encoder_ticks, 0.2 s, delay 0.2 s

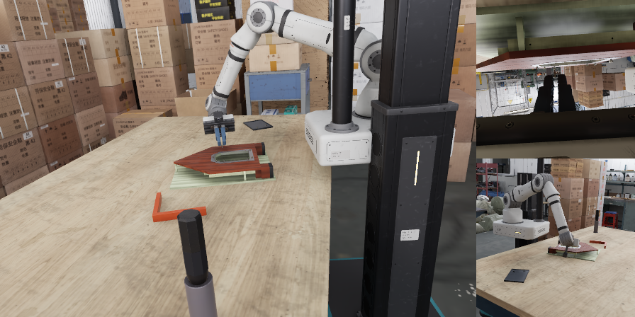R joints -62 63 85 48 86 25, 138 503 74, -91 -12 -40, 13 -99 0, 6. Torso joints 503. Base. Camera -1004 390 427, 94 5 -34, 2 -100 -8
1339,2767,3018,2596,3027,2336,6,503,0,0,2048

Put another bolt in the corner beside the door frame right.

1309,2774,3009,2621,3016,2348,4,503,0,0,2048
